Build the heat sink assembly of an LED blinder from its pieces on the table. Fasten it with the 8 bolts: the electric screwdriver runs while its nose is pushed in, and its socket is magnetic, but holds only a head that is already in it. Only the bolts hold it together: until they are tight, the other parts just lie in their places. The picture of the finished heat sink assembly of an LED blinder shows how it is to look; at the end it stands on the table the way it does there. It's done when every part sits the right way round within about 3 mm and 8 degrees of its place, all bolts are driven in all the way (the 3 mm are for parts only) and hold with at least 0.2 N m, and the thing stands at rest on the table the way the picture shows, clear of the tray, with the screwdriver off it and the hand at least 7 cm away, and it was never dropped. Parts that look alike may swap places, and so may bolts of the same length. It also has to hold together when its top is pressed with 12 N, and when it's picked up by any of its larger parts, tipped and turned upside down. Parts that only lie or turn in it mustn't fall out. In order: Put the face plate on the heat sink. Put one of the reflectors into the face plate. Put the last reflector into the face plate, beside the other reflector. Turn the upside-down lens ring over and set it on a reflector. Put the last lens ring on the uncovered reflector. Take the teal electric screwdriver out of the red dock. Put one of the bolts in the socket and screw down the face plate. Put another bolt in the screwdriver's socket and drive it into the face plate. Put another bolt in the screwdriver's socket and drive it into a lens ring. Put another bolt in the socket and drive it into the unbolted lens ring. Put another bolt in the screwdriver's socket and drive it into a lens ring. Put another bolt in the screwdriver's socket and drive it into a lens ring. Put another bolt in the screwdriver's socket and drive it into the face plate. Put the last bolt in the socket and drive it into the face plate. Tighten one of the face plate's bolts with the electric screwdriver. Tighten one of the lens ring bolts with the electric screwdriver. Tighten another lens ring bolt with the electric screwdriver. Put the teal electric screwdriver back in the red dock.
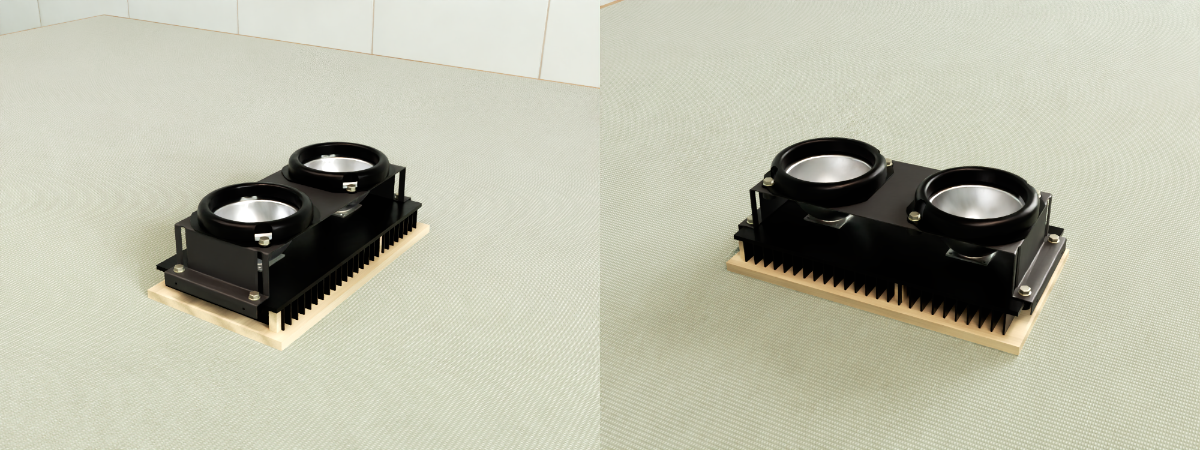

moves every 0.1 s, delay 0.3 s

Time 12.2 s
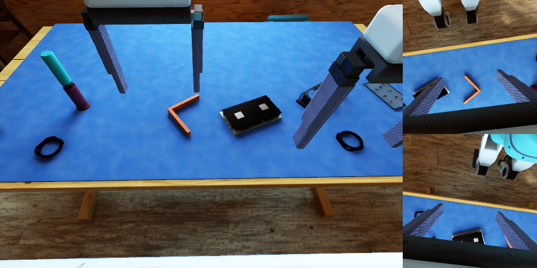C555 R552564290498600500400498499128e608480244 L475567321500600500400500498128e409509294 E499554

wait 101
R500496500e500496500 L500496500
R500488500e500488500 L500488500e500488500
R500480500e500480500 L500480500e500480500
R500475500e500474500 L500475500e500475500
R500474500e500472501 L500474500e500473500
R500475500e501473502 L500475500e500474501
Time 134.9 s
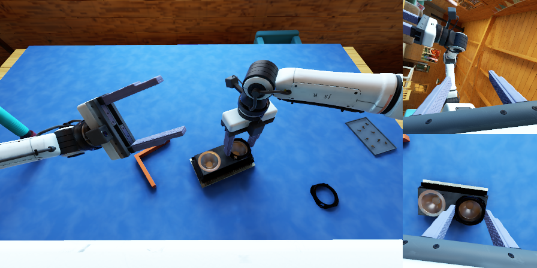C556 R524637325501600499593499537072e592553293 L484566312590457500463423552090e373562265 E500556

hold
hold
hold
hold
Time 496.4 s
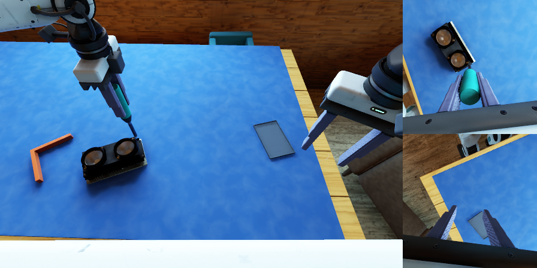C556 R563595298499600500415499553064e624546262 L442606342500600499503501600033e389527289 E500556

hold
hold
hold
hold
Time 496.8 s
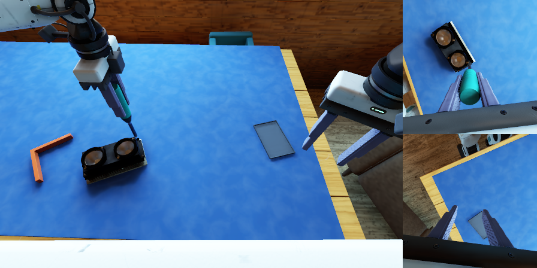C556 R563595298499600500415499553061e624546262 L442606342500600499503501600033e389527289 E500556

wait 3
L501501501
L501505501
L502511501
L503516501
L502515500
L500509500
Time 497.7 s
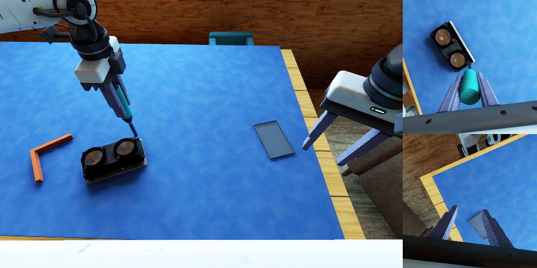C556 R563595298499600500415499553061e624546262 L442607342500600499503501600033e390528290 E500556

L500505500
L500503501
hold
hold
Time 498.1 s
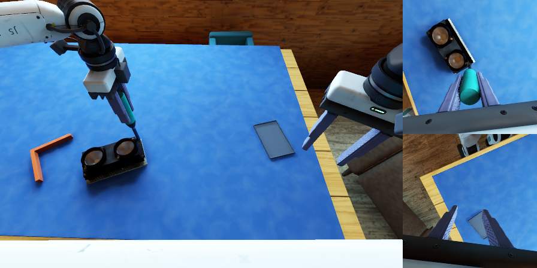C556 R563595298499600500415499553061e624546262 L443613342500600499503501600033e391531290 E500556

hold
hold
hold
hold
L500500499
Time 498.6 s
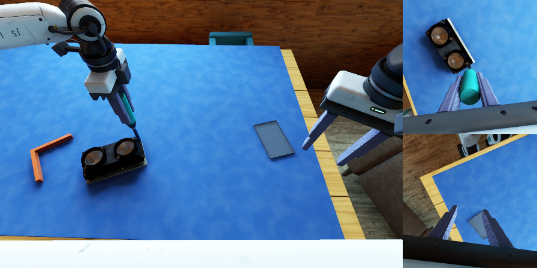C556 R563595298499600500415499553061e624546262 L443614343500600499503501600033e391531291 E500556

hold
L499499499
L498500498500499500500
L497500499
L497500500500500500500
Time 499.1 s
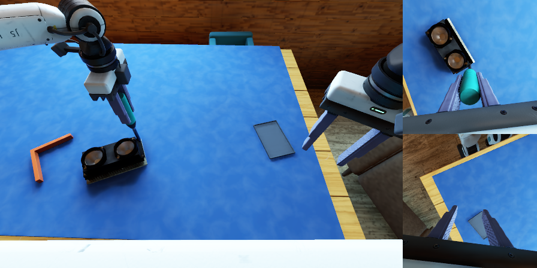C556 R563595298499600500415499553061e624546262 L443614343500600499503501600033e390531290 E500556

L499500501
L500499500
L501499499
L502499499
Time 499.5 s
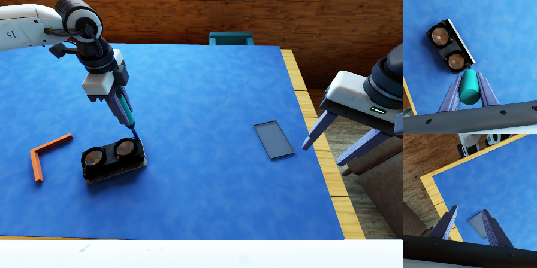C556 R563595298499600500415499553061e624546262 L442614342501600499502501600033e390531290 E500556

L502499500
L501499501
L500499502
L499500501
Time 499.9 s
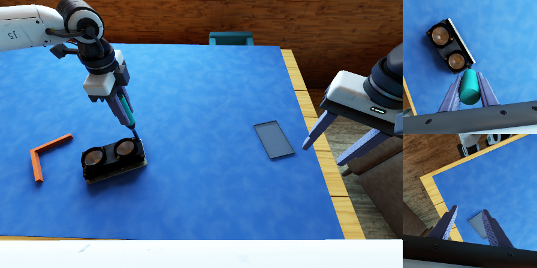C556 R563595298499600500415499553061e624546262 L442614342500600499502501600033e390531290 E500556

hold
L500500499
L500500499
L500501499
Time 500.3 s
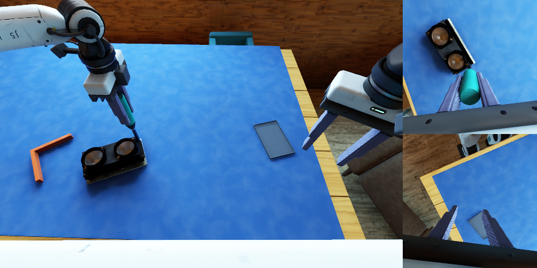C556 R563595298499600500415499553061e624546262 L442615342500600499502501600033e390531290 E500556

L500501500
L501501500
L501502501
L500502501
L499501501
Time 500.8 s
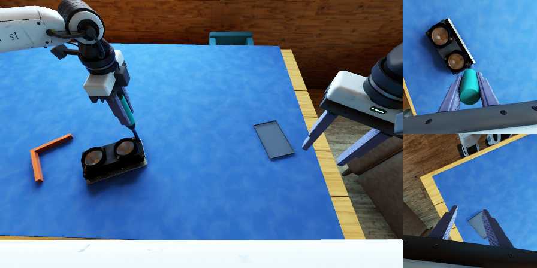C556 R563595298499600500415499553061e624546262 L442615342500600499502501600033e390532290 E500556

L498501500
L499501499
L500502498
hold
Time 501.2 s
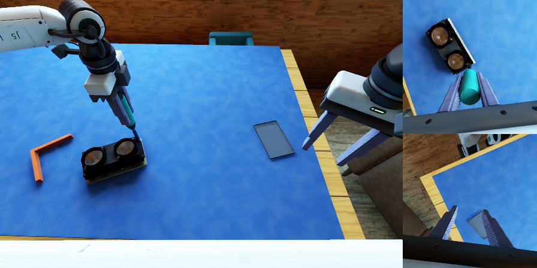C556 R563595298499600500415499553061e624546262 L442615343500600499502501600033e390532290 E500556

L501501499
hold
L500501500
hold
